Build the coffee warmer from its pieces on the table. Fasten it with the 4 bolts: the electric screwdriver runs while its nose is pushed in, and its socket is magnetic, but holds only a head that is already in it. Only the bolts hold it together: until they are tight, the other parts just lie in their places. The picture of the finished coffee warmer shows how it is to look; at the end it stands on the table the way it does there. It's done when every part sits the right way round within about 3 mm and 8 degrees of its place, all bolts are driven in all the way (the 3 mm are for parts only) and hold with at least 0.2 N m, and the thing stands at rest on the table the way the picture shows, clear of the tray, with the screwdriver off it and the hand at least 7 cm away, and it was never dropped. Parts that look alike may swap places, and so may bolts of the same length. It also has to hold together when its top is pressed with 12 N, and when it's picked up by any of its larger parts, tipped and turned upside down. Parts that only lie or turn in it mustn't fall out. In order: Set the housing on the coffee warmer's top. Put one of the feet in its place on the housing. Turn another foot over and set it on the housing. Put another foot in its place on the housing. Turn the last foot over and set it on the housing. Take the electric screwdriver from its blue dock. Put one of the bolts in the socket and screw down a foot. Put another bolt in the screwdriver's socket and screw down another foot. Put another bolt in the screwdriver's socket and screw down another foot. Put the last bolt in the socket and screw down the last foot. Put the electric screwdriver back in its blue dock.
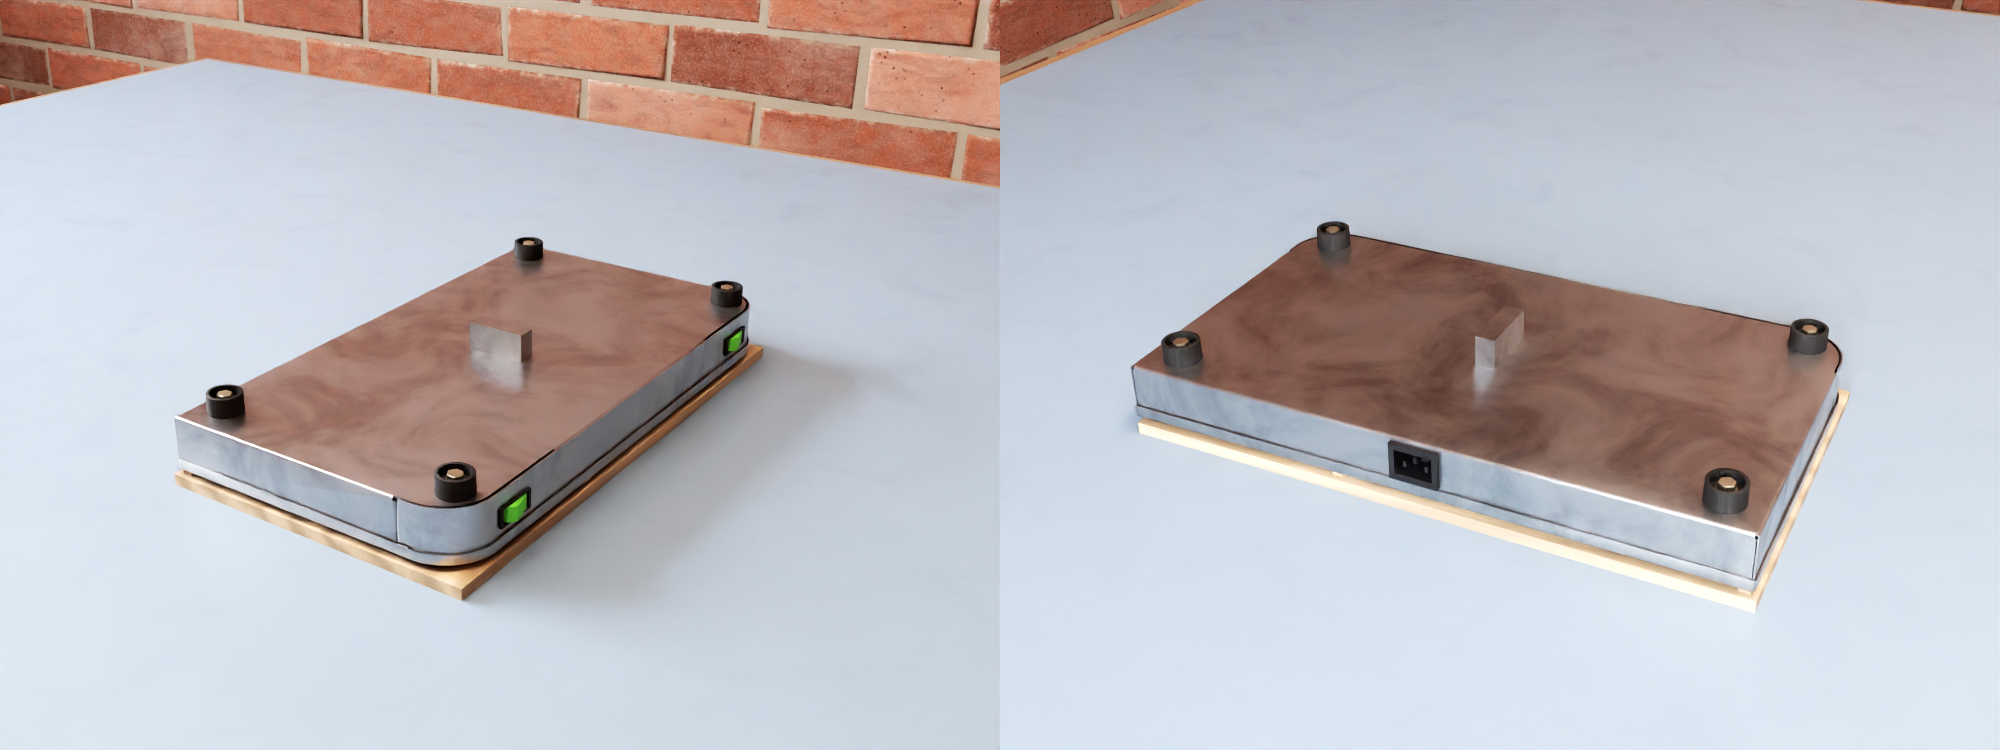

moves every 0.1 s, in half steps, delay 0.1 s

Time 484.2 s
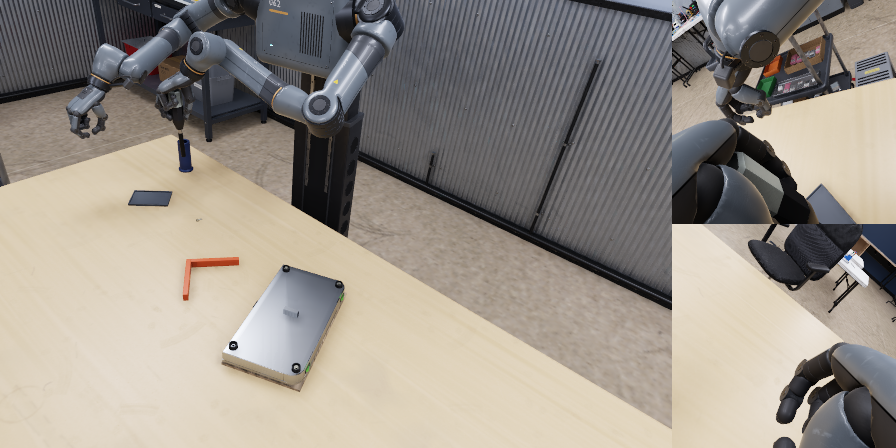C535 R340665575499600499434499425002t518533607i525560609m506544575r487540567e391607676 L403644575504600500600496492025t517472623i526430624m506432625r486458556e504617533

hold
hold
hold
R503500500500498500500 L504498498
R510502497500490500500 L514496483500496500500
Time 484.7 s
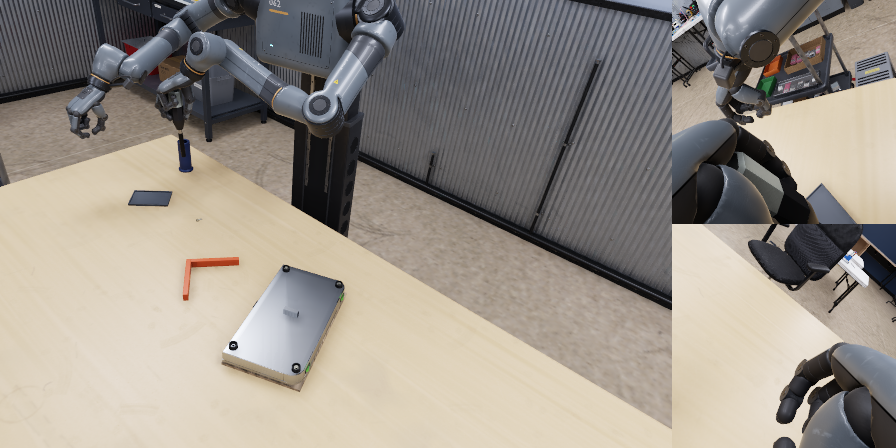C535 R340665575499600499434499425002t518533607i525560609m506544575r487540567e391607676 L403644575504600500600496492025t517472623i526430624m506432625r486458556e504617533

R515504496500480500500 L529496466500490500500
R520506492500472500500 L543498445500482500500
R527508490500466500500 L555498429499478502500
R527508490500462500500 L561498420500476500500
R527508490500462500500 L563496417500476500500
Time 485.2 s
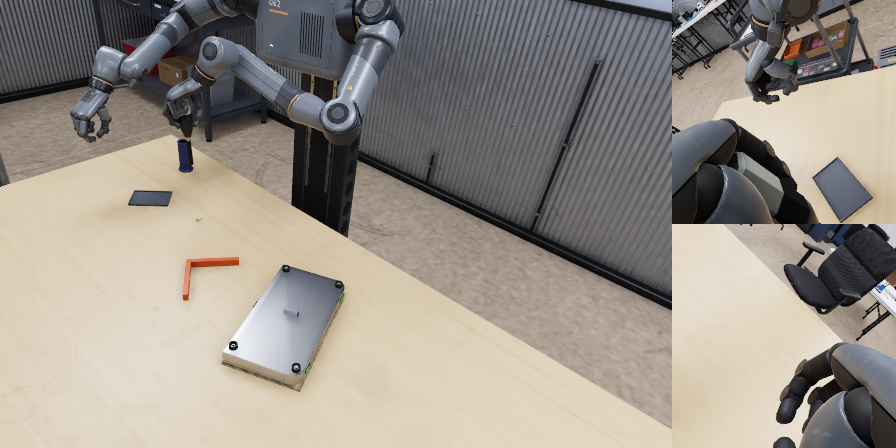C535 R344667573499600499450499413002t518533607i525560609m506544575r487540567e389602676 L412644564503600500600497504025t517472623i526430624m506432625r486458556e514620529

R527508490498462499500 L562496419500476500500
R527508490498462499500 L562496419498476499500
R526508491498462499500 L562498419498476499500
R526508491500462500500 L560500418498476499500
R527506490500464500500 L560500418500476500500
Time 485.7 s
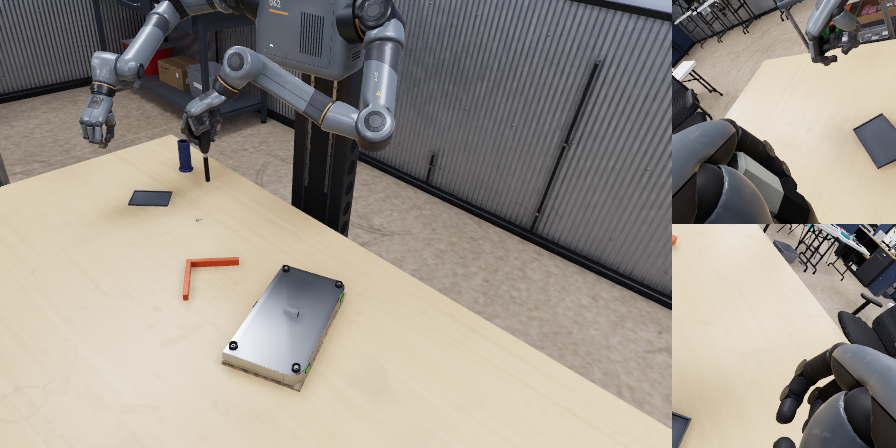C535 R351669570500600498484498401002t518533607i525560609m506544575r487540567e382592674 L429644542503600501597497526025t517472623i526430624m506432625r486458556e535621526

R527506490500464500500 L562498419500474500500e568488497
R527508490500462500500 L562498419498474499500
R527510490501462498500 L561496420498476499500
R527508490500462497500 L561496420499476502500
R527508490498462499500 L564496420499476502500
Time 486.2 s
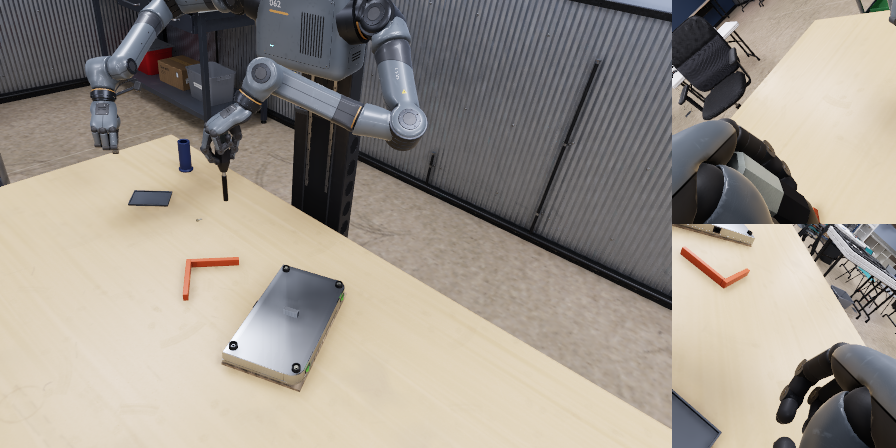C535 R358672567500600499518499402002t518533607i525560609m506544575r487540567e378590668 L445644520503600501588497547025t517472623i526430624m506432625r486458556e553618526

R529508491500462500500 L564498420498476499500
R527508492500462500500 L562498419498476499500
R529510491500462500500 L563498417500474500500
R527510490500462500500 L563496417500474500500e541476507
R527508490501462498500 L562498419498476499500
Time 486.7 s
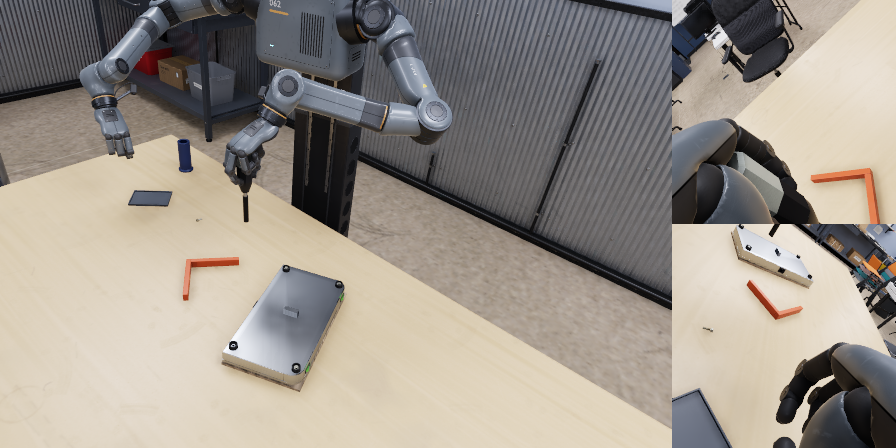C535 R365674565501600498552498414002t518533607i525560609m506544575r487540567e377596663 L462644498501600501575498566025t517472623i526430624m506432625r486458556e567614529

R526508491501462498500 L561496420497476500500
R527510492500464500500 L557498425499476502500
R527508492500464500500 L552496434500480500500
R529508491500462500500 L539498452498486499500
R529510491500462500500 L526496467498490499500
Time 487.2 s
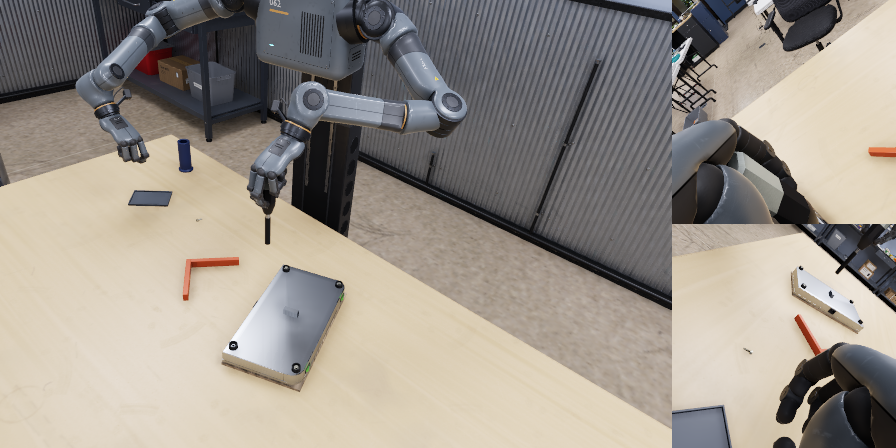C535 R372677562502600499578498437002t518533607i525560609m506544575r487540567e376601654 L477644478501600502559498581025t517472623i526430624m506432625r486458556e575609530

R527510492500462500500 L511496484
R527508492500464500500
R529508491500464500500 L499498502
R529508491500462500500
R529508491501462498500
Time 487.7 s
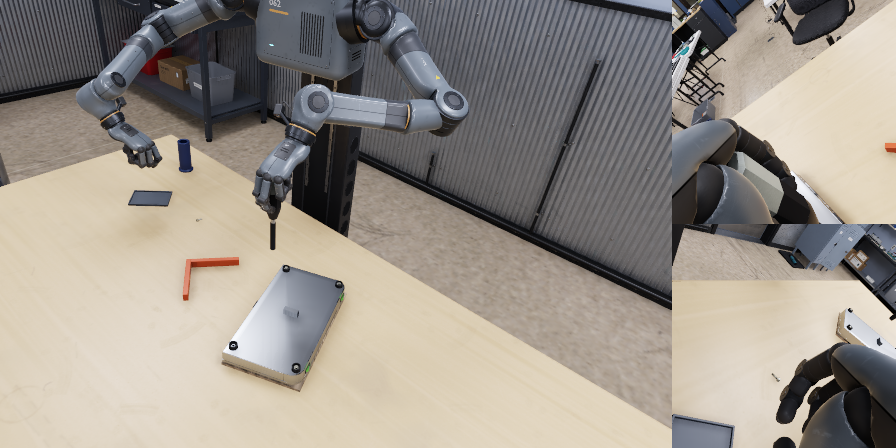C535 R380679559502600500596498472002t518533607i525560609m506544575r487540567e376606645 L481644473501600501556498583025t517472623i526430624m506432625r486458556e576608530

R529508491501464498500
R529510491502464501500
R527510492500462500500 Lt505466485
R527508492500462500500
R529508493500462500500
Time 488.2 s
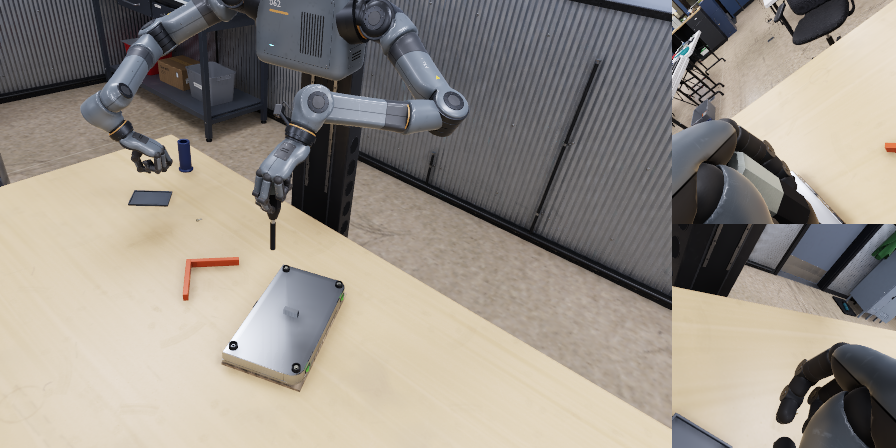C535 R388682557503600501600497506002t518533607i525560609m506544575r487540567e376610635 L481644473501600501556498583025t517472623i526430624m506432625r486458556e576608530

R529508493500462500500
R526508494500464500500
R527508492500464500500
R527508492500462500500
R527508492502462501500
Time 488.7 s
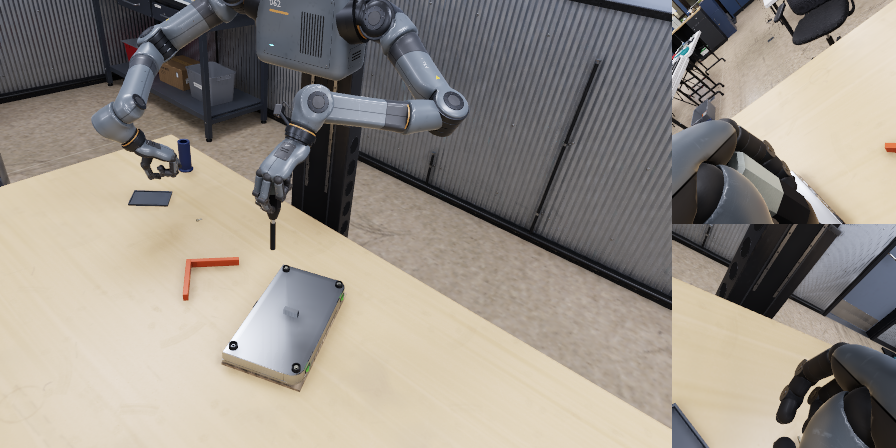C535 R395684554503600502591497540002t518533607i525560609m506544575r487540567e378612625 L481644473501600501556498583025t517472623i526430624m506432625r486458556e576608530

R527508492502462501500
R527508492500464500500
R530508492500464500500
R530508492500462500500
R527508492500462500500
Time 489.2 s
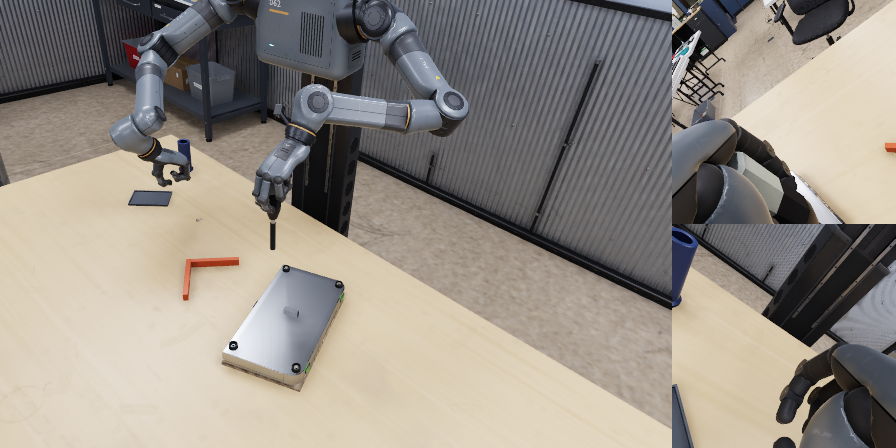C535 R403687552502600503572497569002t518533607i525560609m506544575r487540567e381614615 L481644473501600501556498583025t517472623i526430624m506432625r486458556e576608530

R526510494500462500500
R526512494500462500500e506490463
R525512493500464500500e502482460
R523512494500464500500
R522516496500462500500e512496469
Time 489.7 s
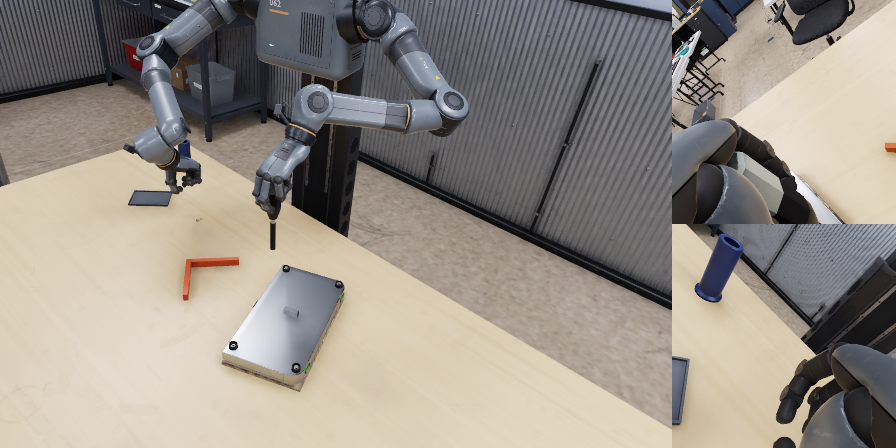C535 R410690550501600504543496590002t518533607i525560609m506544575r487540567e384613605 L481644473501600501556498583025t517472623i526430624m506432625r486458556e576608530

R522518496500462500500e509488462
R521518495499464502500
R520518497499464502500
R520520497500462500500
R520520497500462500500e517492468
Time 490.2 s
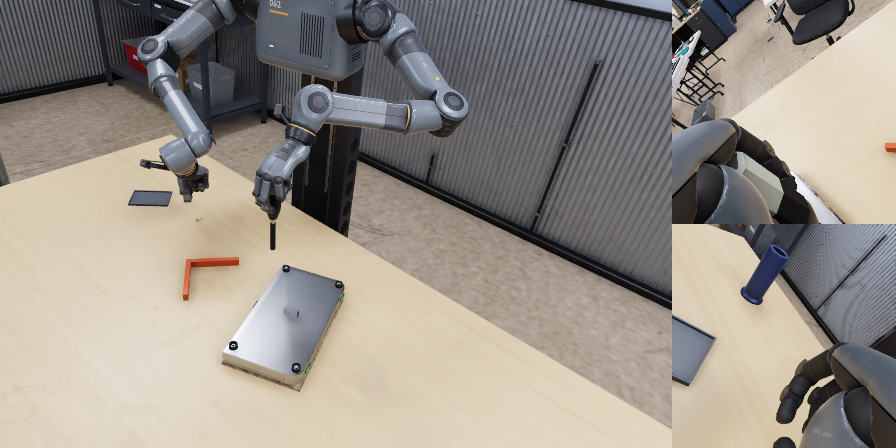C535 R415695549499600504510496599002t518533607i525560609m506544575r487540567e387612597 L481644473501600501556498583025t517472623i526430624m506432625r486458556e576609530

R520520497500462500500e515484464
R519520494500462500500
R518522495500464500500
R518520495500466500500
R514516498500472500500
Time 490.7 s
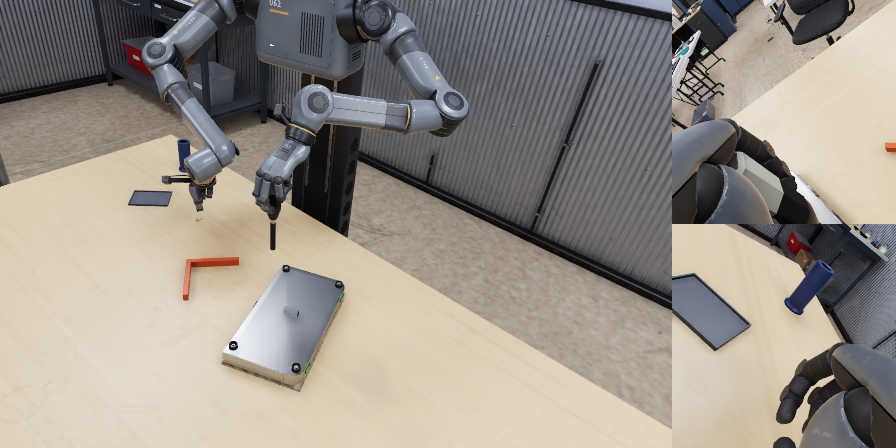C535 R420701547498600504475496597002t518533607i525560609m506544575r487540567e393611589 L481644473501600501556498583025t517472623i526430624m506432625r486458556e576608530

R508510499500480500500
R506504499
R503500500497496500500
hold
R499500502500500500500
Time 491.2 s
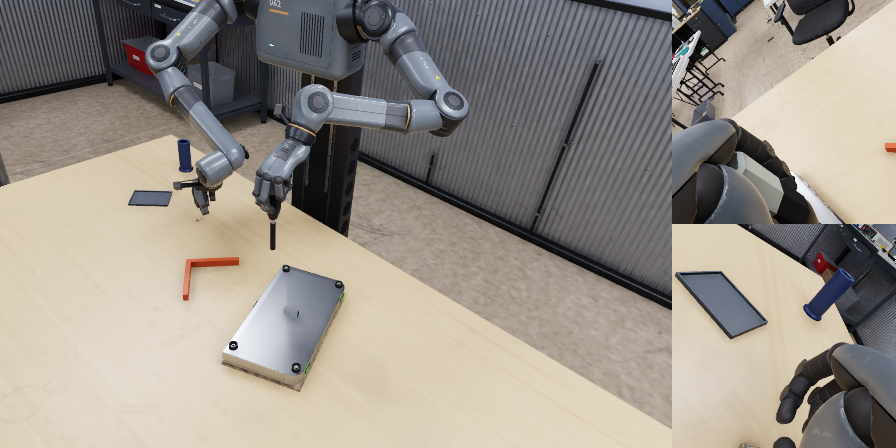C535 R422703546497600503463496593002t518533607i525560609m506544575r487540567e395612587 L481644473501600501556498583025t517472623i526430624m506432625r486458556e576608530

hold
hold
hold
hold
hold
hold
hold
hold
hold
hold
hold
hold
hold
hold
hold
hold
hold
hold
hold
hold
hold
hold
hold
hold
hold
hold
hold
Lt505466486
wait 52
Li499520494
hold
hold
hold
hold
hold
hold
hold
hold
hold
hold
hold
R500504500
R498508499
R498508499500502500500
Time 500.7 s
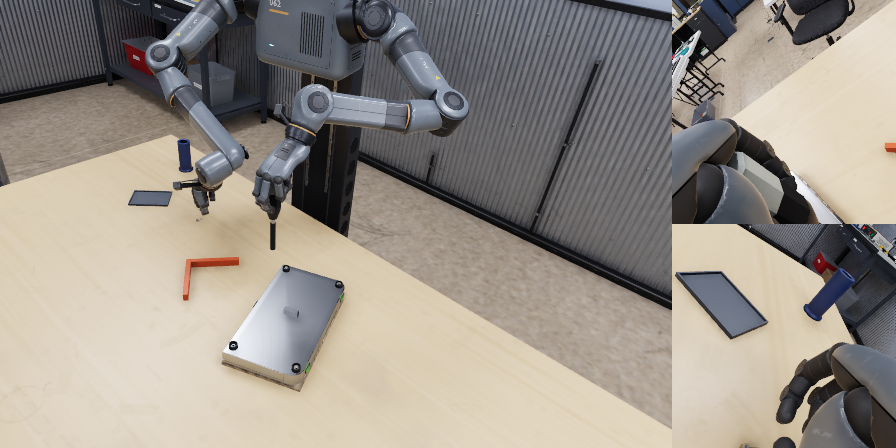C535 R422703546497600503463496593002t518533607i525560609m506544575r487540567e395612587 L481644473501600501556498583025t517472623i526430624m506432625r486458556e576608530

R500508497
R500510497
R500510497
R498510499
R498510499
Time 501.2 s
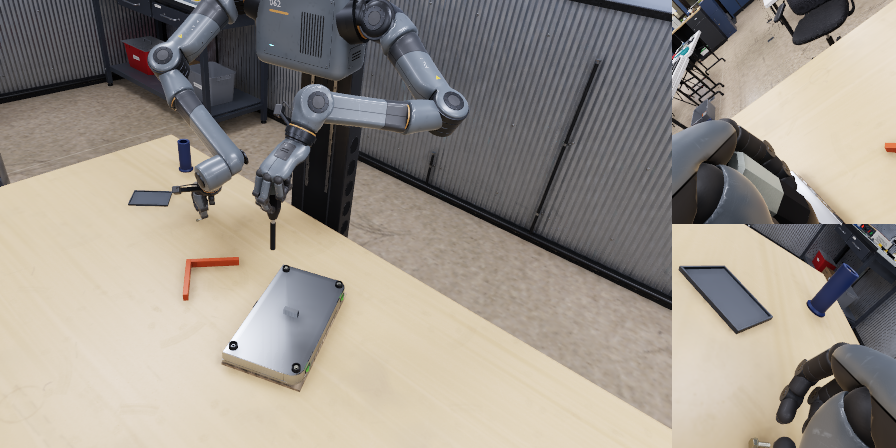C535 R422706546497600503464496593002t518533607i525560609m506544575r487540567e397613587 L481644473501600501556498583025t517472623i526430624m506432625r486458556e576608530

R500510497
R500508497
R498508499500502500500
R498508499
R500508500
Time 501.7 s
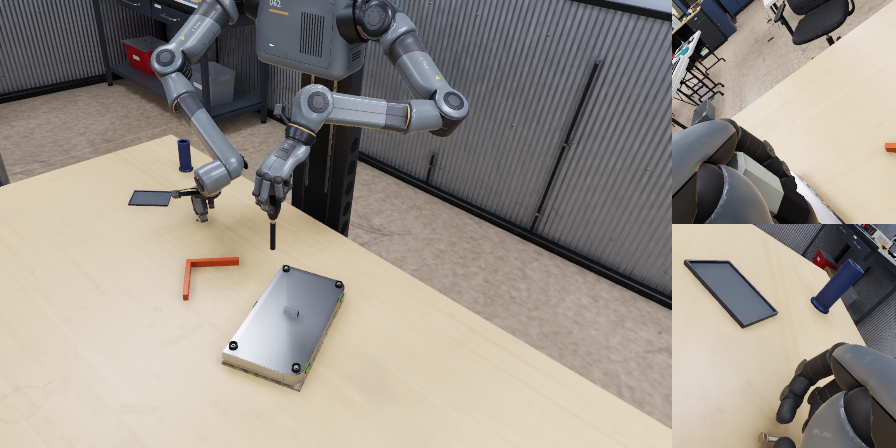C535 R421708545497600504464496593002t518533607i525560609m506544575r487540567e399614586 L481644473501600501556498583025t517472623i526430624m506432625r486458556e576608530

R500508500
R499508502
R500506500
R500506500
R500508500
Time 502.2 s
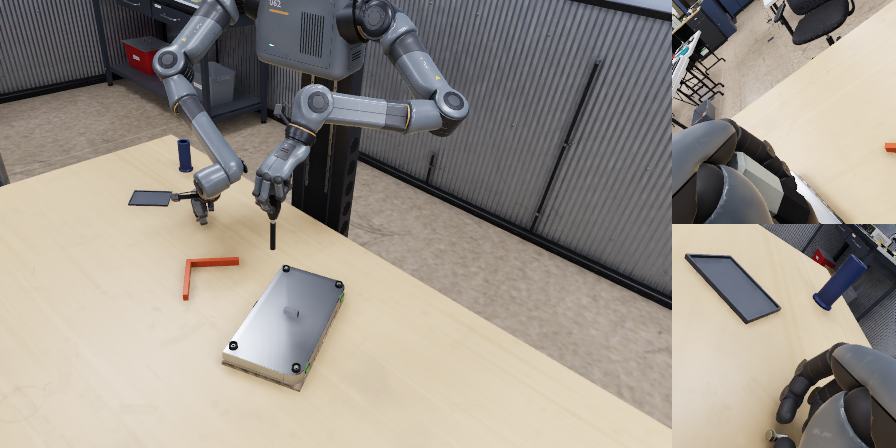C535 R421710545497600504465496593002t518533607i525560609m506544575r487540567e400615586 L481644473501600501556498583025t517472623i526430624m506432625r486458556e576608530

R499508502
R500500500
hold
hold
R499500502t500499501
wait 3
Rt499499501
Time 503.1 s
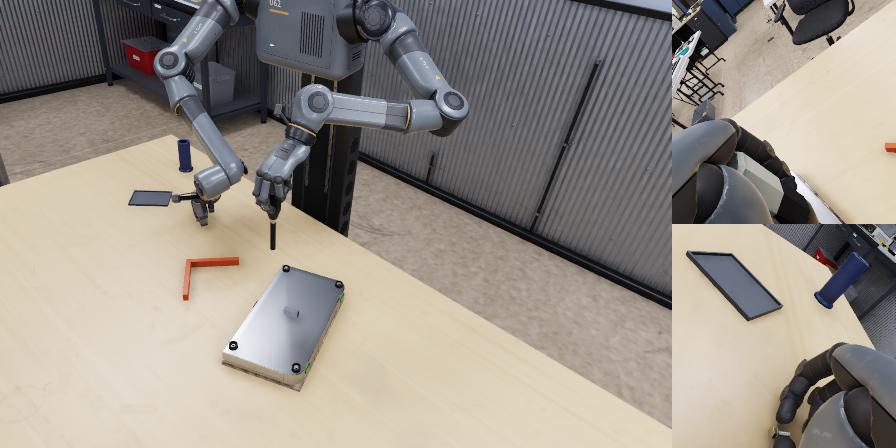C535 R421711545497600503465496593002t517533607i525560609m506544575r487540567e401616586 L481644473501600501556498583025t517472623i526430624m506432625r486458556e576608530

hold
R500502500t500502501i500497500
Rt500504500i499495500
Rt500504500
Rt500504500i500495500 Lm500515494
Ri499495500
Rt500503501
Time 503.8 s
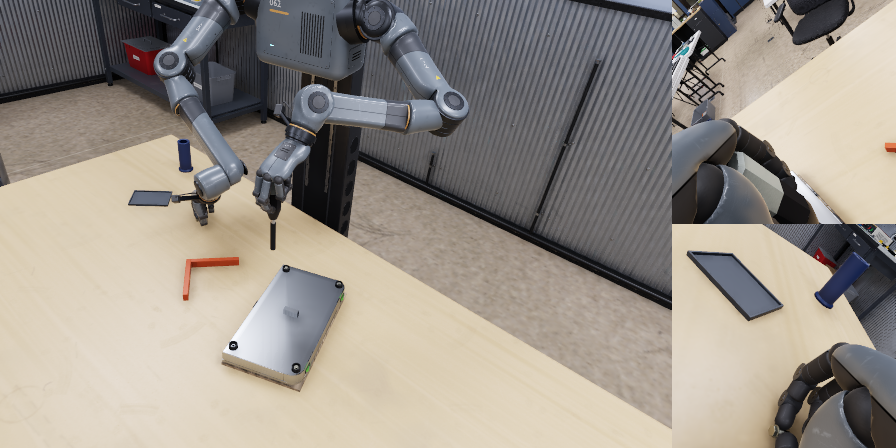C535 R421711545497600503465496593000t517537607i525555609m506544575r487540567e401616586 L481644473501600501556498583025t517472623i526430624m506432625r486458556e576608530

Rt500500501i500499500
Rt500501499i500498498r500500499
R499504502t501502498i500497497m500500498r500500497
Rm500500497
R499500502t501503499i500496498m500500497r500500497
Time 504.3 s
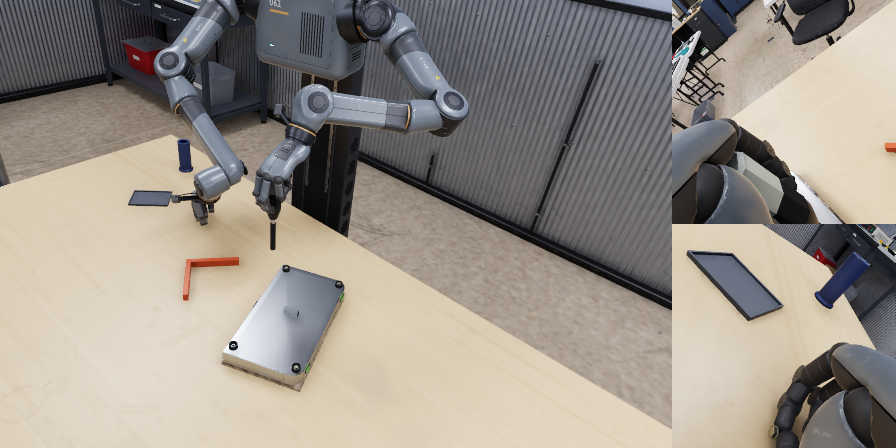C535 R421712545497600503465496593000t517538607i524552608m506544574r487540565e401616586 L481644473501600501556498583025t517472623i526430624m506432625r486458556e576608530

R500492500m500500497r500500497
R500484500i500497499m500500497
R500476500m500500497r500501498
R502472501
R502472501i500497498r500501499 Li499520493
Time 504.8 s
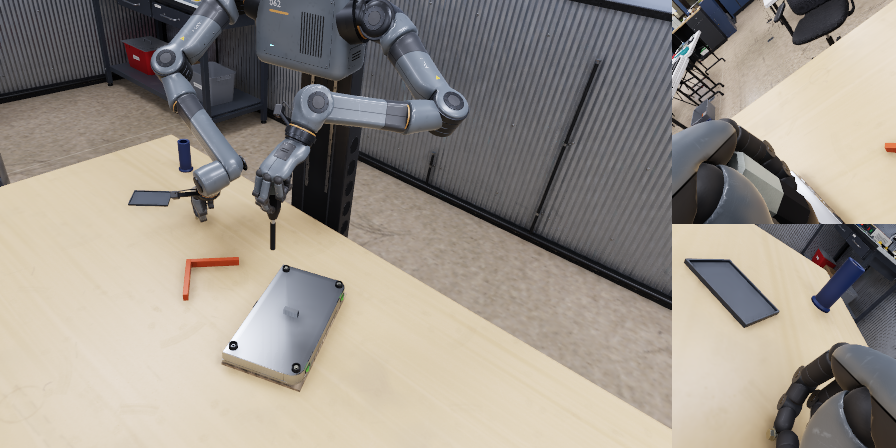C535 R421708545497600503465496593000t517539607i524551609m506544569r487541561e399615586 L481644473501600501556498583025t517472623i526430624m506432625r486458556e576608530

R500476500
R500486500
hold
hold
hold
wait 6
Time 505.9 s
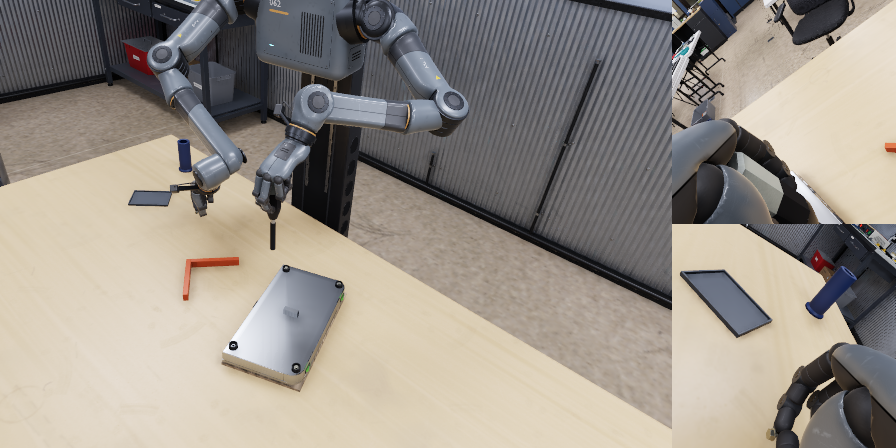C535 R421704545497600504465496593000t517539607i524551609m506544568r487541561e397613587 L481644473501600501556498583025t516472623i526430624m506432625r486458556e576608530

hold
hold
hold
hold
hold
hold
hold
hold
hold
Lt506466486
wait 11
Lt505466486
hold
hold
hold
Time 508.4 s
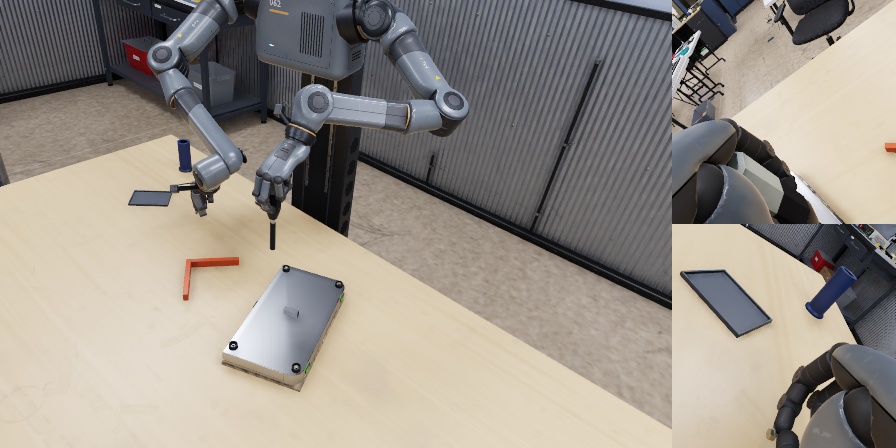C535 R421704545497600504465496593000t517539607i524551609m506544568r487541561e397613587 L481644473501600501556498583025t517472623i526430624m506432624r486458556e576608530

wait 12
R505492496497498500500 L499496502
R512480489492494501500 L497496505
R515474486485488504500 L494496508500498500500
R514476488477482506500 L492494511500496500500
R512478489471480507500 L488494514500496500500
R511480491471478507500 L487494515500496500500
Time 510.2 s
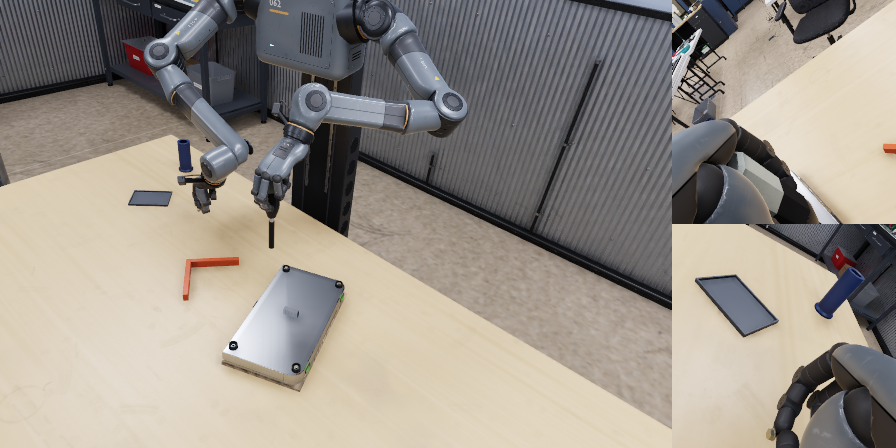C535 R424699541495600492457505590000t517539607i524551609m506544568r487541561e394611587 L480643474501600501554498584025t517472623i526430624m506432624r486458556e575609530

R512480489471478507500 L485492518500494500500
R514482488471478507500 L483492520500494500500
R512482486471478504500 L479492522500494500500
R513484485472478502500 L478490524500492500500t504466486
R514486483470478501500 L478490524500492500500
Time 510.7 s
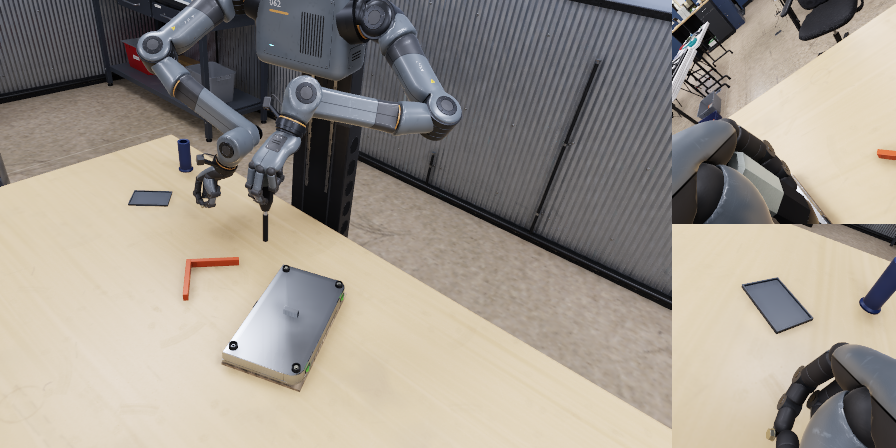C535 R427694538494594467441523577000t517539607i524551609m506544568r487541561e389607590 L476642478501600502551498586025t517472623i526430624m506432624r486458556e571611530

R516488484468478500500 L480492525500492500500
R515488482470480498500 L480492525500492500500t506466486i499519494
R517490480470480494500 L480490525500492500500i499519494
R517492480471480492500t500503499 L478490524500494500500i499519494
R517496480470478491500 L478492524500494500500i499519494
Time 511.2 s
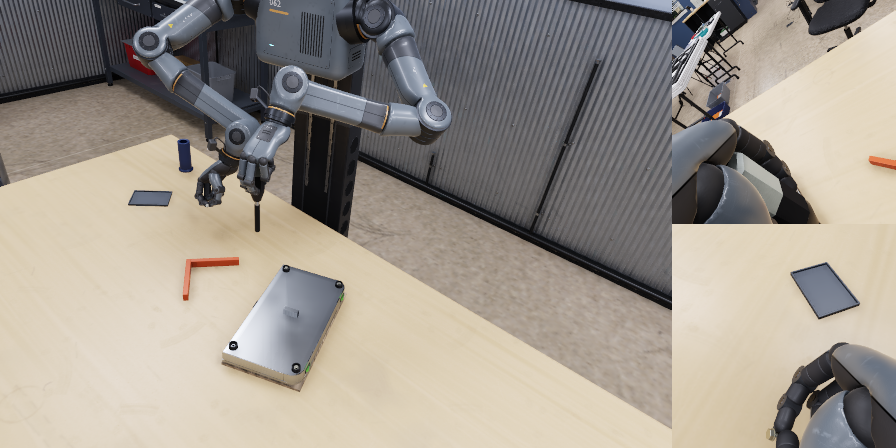C535 R431690532503582442428542555000t517539607i524551609m506544568r487541561e385605593 L470640485501600502544498590025t516472623i526430624m506432625r486458556e566614528

R518496478470478491500 L477492526500492500500i499519494
R519496477471480489500 L478490524500492500500i499519494
R517498475472480488500 L477492526500492500500i499519494
R517498475472478488500 L478492524500492500500i499519494
R520498475470478487500 L480492525501494498500i499519494
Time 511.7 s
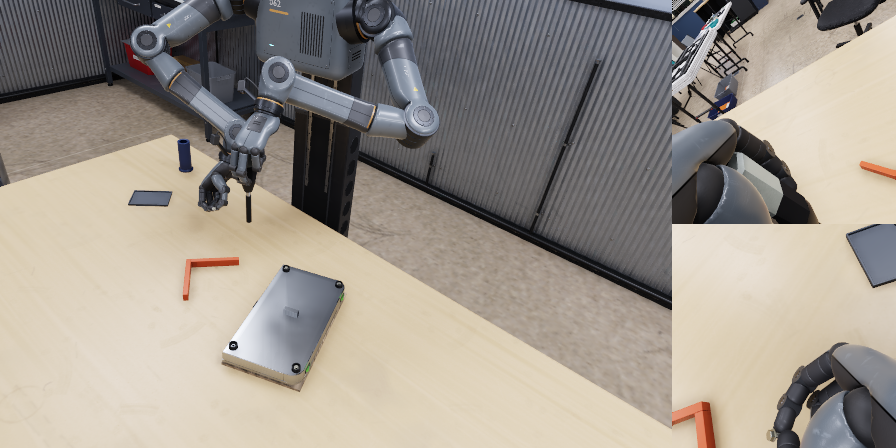C535 R437688524524560424424561524000t517539607i524551609m506544568r487541561e382605598 L464639492501600502537498593025t516472623i526430624m506432625r486458556e559617527

R518498474470480487500 L480492525501494498500
R518498474472480488500 L478496524500494500500
R518496474472480488500 L478498524500494500500
R518496474469478488500 L481502523500494500500
R518498474469478488500 L482504522
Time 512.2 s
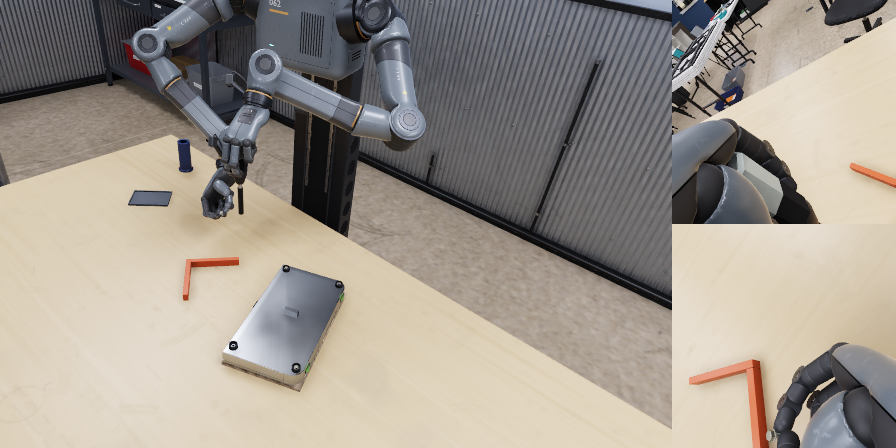C535 R444687517545535418430571492000t516539607i524551609m506544568r487541561e382608602 L458638498502600502531498595025t516472623i526430624m506432625r486458556e551619526

R520498472472480488500 L485506518500498500500t507466486e487502498
R518496471472480488500 L487506515500498500500
R521496471472478488500t502502499 L491508513
R521498471472480488500 L492508511t505466486
R518498474478484489500i500497498 L493506510
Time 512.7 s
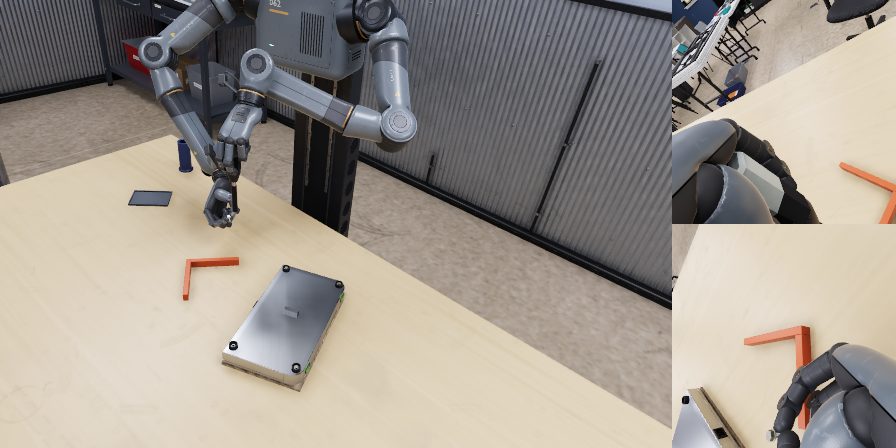C535 R450685510564508423443572460000t516539607i524551608m506544568r487541561e385615606 L454640503501600502529498596025t518472623i526429624m506432624r486458556e547620527

R517496475487490494500 L494506508
R514494480494496498500 L495504507
L498502503
hold
L499498502
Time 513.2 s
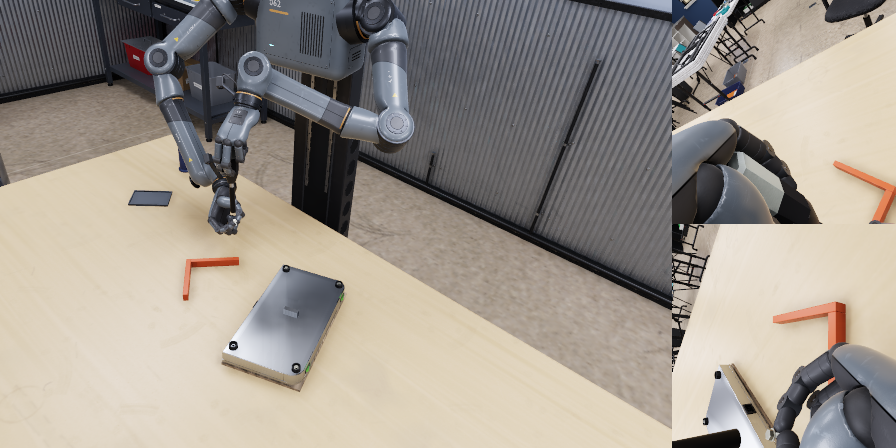C535 R454684505570496428450569448000t517539607i524551608m506544568r487541561e389618603 L453642504501600502529498596025t517472623i526429624m506432624r486458556e546621527

Li499520494
Li499520494
Rt501503499 L502498501i499520494
Li499520494
hold
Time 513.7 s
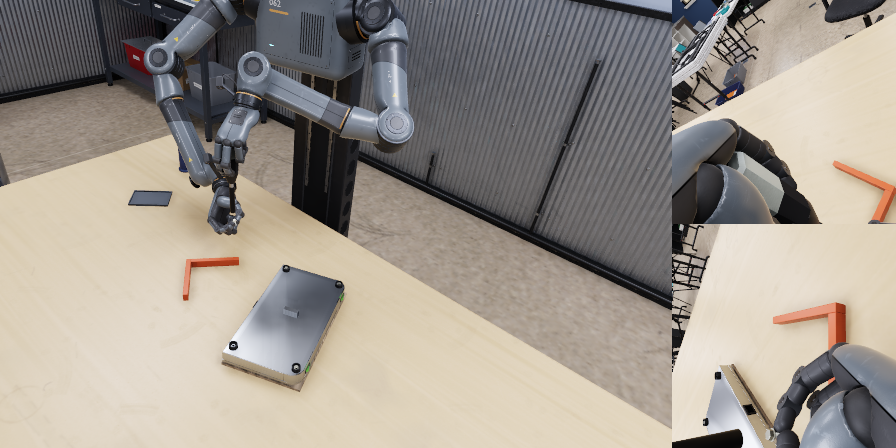C535 R454684505570496428450569448000t517539607i524551608m506544568r487541561e389618603 L453642505501600502529498596025t517472623i526429624m506432624r486458556e546621527

hold
Lt504467486
hold
Li499520494
Li499520494
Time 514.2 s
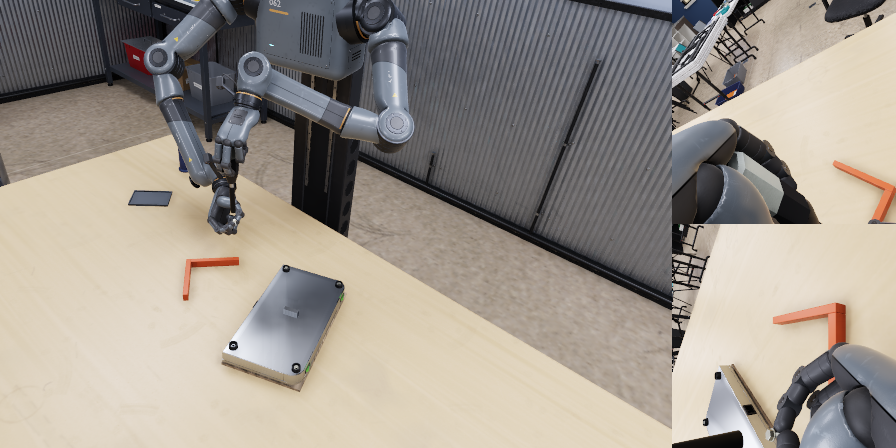C535 R454684505570496428450569448000t517539607i524551608m506544568r487541561e389618603 L453642505501600502529498596025t517472623i526429624m506432625r486458556e546621527

Li499520494
Li499520494
Li499520494
Li499520494
Li499520494
Li499520494
Li499520494
Li499520494
Li499520494
Li499520494
Li499520494
Li499520494
Li499520494
Li499520494
Li499520494
Li499520494
Li499520494
Li499520494
Li499520494
Li499520494
Li499520494
Li499520494
Li499520494
Li499520494
Li499520494
Li499520494
Ri500497499 Li499520494
Li499520494
Li499520494
Li499520494
Rt502503498 Li499520494
